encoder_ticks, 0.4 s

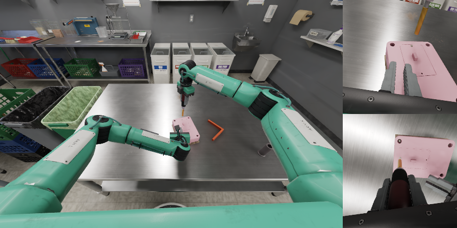R joints 81 21 -78 72 -100 95 113, 704 -101 240, 0 1 -100, -89 -46 0, 30. L joints 68 8 -111 100 -2 -90 -69, 587 -65 105, 91 -3 -41, -3 -100 1, 14. Torso joints 676. Base. Camera 138 -4 709, 70 -2 -72, -3 -100 0
2970,2282,1155,2868,905,3128,3329,30,2820,2140,782,3180,2028,1029,1261,14,676,0,0,2048

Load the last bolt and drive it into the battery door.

2984,2281,1162,2868,914,3143,3330,10,2822,2226,851,3238,2130,1029,1264,12,677,0,0,2048
